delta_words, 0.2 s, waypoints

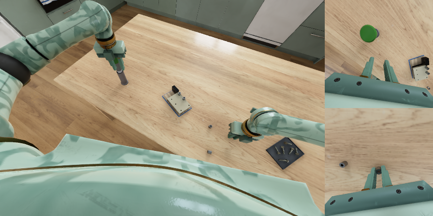R 341 566 136, 0 100 0, 97 0 -26, 15. L -211 410 432, 0 100 0, 100 0 0, 29. Base. Camera 602, 0 89 46, 100 0 0

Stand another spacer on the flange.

R left 26 up 18 away 22 tipaway 0 close 15 L right 0 B500500500
